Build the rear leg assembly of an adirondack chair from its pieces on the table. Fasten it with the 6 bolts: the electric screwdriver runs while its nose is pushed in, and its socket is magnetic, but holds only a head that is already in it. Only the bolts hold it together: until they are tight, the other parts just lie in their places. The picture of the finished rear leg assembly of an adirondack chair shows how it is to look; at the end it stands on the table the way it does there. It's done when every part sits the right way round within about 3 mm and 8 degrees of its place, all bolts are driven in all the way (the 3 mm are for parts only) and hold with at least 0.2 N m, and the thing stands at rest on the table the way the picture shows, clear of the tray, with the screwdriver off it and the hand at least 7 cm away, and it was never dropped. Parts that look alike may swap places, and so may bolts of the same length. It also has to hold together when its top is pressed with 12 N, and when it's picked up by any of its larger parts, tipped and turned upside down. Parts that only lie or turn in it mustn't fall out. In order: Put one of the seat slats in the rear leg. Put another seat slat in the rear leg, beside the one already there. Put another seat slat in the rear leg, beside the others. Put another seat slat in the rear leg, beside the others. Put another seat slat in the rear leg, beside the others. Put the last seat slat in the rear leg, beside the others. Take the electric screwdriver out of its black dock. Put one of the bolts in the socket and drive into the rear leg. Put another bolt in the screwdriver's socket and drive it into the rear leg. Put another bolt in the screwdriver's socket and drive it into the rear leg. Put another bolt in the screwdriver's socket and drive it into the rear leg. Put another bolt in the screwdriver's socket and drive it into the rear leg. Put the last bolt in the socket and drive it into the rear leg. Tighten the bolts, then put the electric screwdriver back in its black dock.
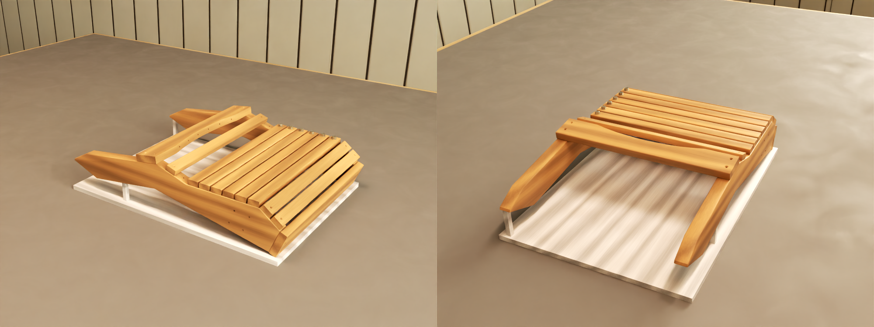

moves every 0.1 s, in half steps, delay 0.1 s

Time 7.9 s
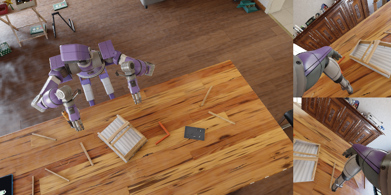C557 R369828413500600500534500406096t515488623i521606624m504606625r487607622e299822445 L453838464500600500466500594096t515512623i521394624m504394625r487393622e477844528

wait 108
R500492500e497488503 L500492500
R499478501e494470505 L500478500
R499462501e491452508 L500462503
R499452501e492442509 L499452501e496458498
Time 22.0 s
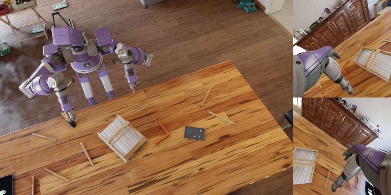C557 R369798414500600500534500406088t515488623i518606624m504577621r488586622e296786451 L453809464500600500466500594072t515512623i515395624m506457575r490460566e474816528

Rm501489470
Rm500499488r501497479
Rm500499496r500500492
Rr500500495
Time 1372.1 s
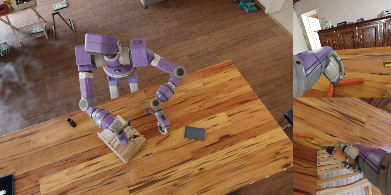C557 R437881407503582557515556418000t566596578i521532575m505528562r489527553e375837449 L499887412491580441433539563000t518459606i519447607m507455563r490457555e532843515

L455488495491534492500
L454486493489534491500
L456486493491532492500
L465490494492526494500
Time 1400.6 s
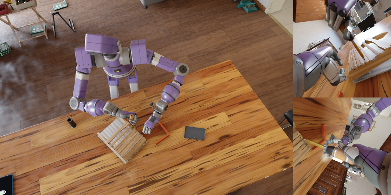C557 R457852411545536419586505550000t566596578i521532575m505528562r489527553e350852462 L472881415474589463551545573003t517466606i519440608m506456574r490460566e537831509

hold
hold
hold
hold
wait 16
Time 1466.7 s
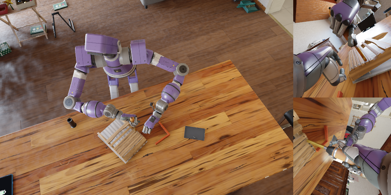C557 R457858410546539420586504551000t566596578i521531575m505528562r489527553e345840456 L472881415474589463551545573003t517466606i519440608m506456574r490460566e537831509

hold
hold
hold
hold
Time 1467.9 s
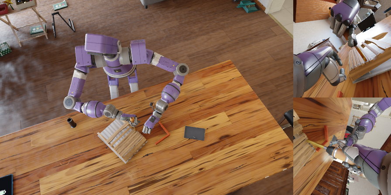C557 R457858410546539420586504551000t566596578i521531575m505528562r489527553e345840456 L472881415474589463551545573003t517466606i519440608m506456574r490460566e537831509

hold
hold
hold
hold
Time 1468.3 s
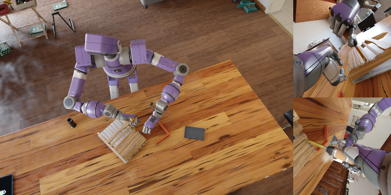C557 R457858410546539420586504551000t566596578i521531575m505528562r489527553e345840456 L472881415474589463551545573003t517466606i519440608m506456574r490460566e537831509

hold
hold
hold
hold
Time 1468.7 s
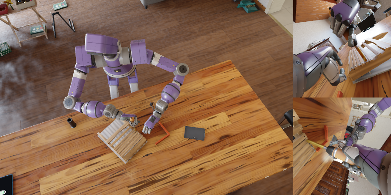C557 R457858410546539420586504551000t566596578i521531575m505528562r489527553e345840456 L472881415474589463551545573003t517466606i519440608m506456574r490460566e537831509

hold
hold
hold
hold
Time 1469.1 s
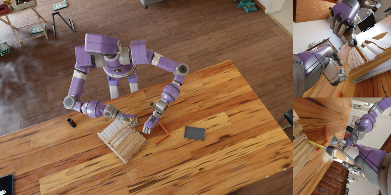C557 R457858410546539420586504551000t566596578i521531575m505528562r489527553e345840456 L472881415474589463551545573003t517466606i519440608m506456574r490460566e537831509

hold
hold
hold
hold
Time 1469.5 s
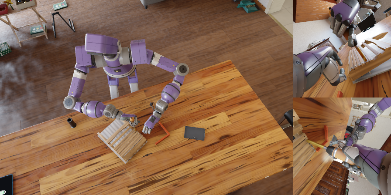C557 R457858410546539420586504551000t566596578i521531575m505528562r489527553e345840456 L472881415474589463551545573003t517466606i519440608m506456574r490460566e537831509

hold
hold
hold
hold
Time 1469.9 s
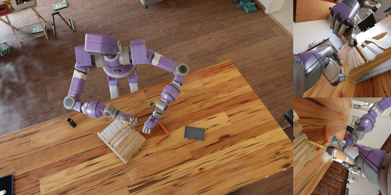C557 R457858410546539420586504551000t566596578i521531575m505528562r489527553e345840456 L472881415474589463551545573003t517466606i519440608m506456574r490460566e537831509

hold
hold
hold
hold
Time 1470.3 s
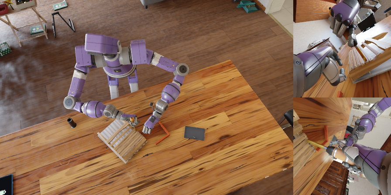C557 R457858410546539420586504551000t566596578i521531575m505528562r489527553e345840456 L472881415474589463551545573003t517466606i519440608m506456574r490460566e537831509

hold
hold
hold
hold
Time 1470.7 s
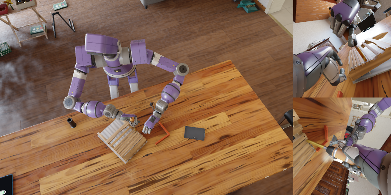C557 R457858410546539420586504551000t566596578i521531575m505528562r489527553e345840456 L472881415474589463551545573003t517466606i519440608m506456574r490460566e537831509

hold
hold
hold
hold
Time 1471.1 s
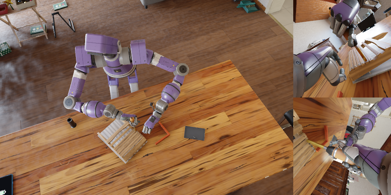C557 R457858410546539420586504551000t566596578i521531575m505528562r489527553e345840456 L472881415474589463551545573003t517466606i519440608m506456574r490460566e537831509

hold
hold
R500508500
hold
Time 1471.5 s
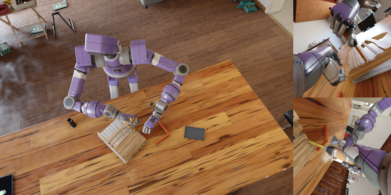C557 R457858410546539420586504551000t566596578i521531575m505528562r489527553e345840456 L472881415474589463551545573003t517466606i519440608m506456574r490460566e537831509

R499510499
hold
hold
hold
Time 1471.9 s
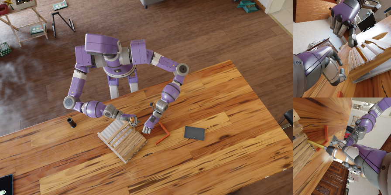C557 R457859410546539420586504551000t566596578i521531575m505528562r489527553e345841456 L472881415474589463551545573003t517466606i519440608m506456574r490460566e537831509

R501510499
hold
hold
R499508499
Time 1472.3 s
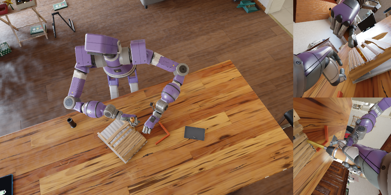C557 R457859410546539420586504551000t566596578i521531575m505528562r489527553e345841456 L472881415474589463552545573003t517466606i519440608m506456574r490460566e537831509

R499510499
hold
hold
hold
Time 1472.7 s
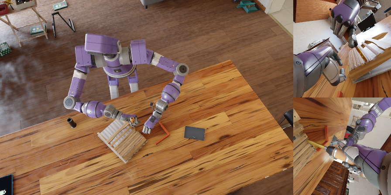C557 R457859410546539420586504551000t566596578i521531575m505528562r489527553e345841456 L472881415474589463551545573003t517466606i519440608m506456574r490460566e537831509

hold
R499510499
hold
hold
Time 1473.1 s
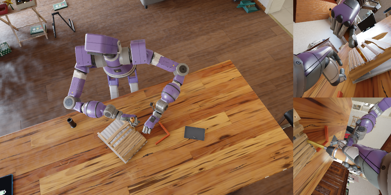C557 R457859410546539420586504551000t566595579i521532575m505528562r489528553e345840456 L472881415474589463551545573003t517466606i519440608m506456574r490460566e537831509

hold
R500510500
hold
hold
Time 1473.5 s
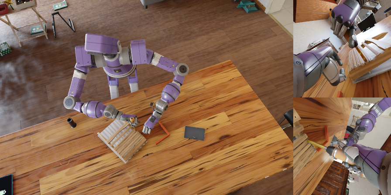C557 R457859410546539420586504551000t566596578i521532575m505528562r489527553e345841456 L472881415474589463551545573003t517466606i519440608m506456574r490460566e537831509

hold
hold
hold
hold
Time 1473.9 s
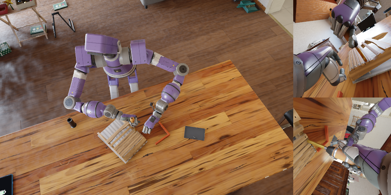C557 R457859410546539420586504551000t566596578i521532575m505528562r489527553e345841456 L472881415474589463551545573003t517466606i519440608m506456574r490460566e537831509

R500512497
hold
R499510499
hold
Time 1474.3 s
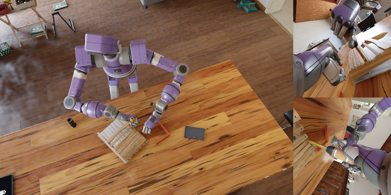C557 R457859410546539420586504551000t566596578i521531575m505528562r489527553e345841456 L472881415474589463552545573003t517466606i519440608m506456574r490460566e537831509

hold
hold
hold
hold
